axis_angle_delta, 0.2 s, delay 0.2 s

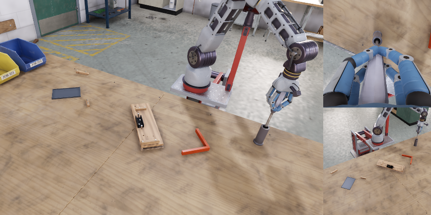R 605 418 220, -6 -1 -100, 50 -87 -2, 0, tips 21 -2 144, 18 7 145, -18 4 145, -18 -5 144. Base. Camera 1562 265 764, -75 -28 -59, -42 91 9

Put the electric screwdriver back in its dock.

position: 0.0 -0.1 -4.6; rotation: 0.67 -0.71 -0.20 0.1; thumb: -0.3 2.2 -1.4; index: 0.0 -3.5 -2.5; middle: 0.0 -3.5 -2.6; ring: 0.0 3.3 -2.3
base: 0.0 0.0 0.0
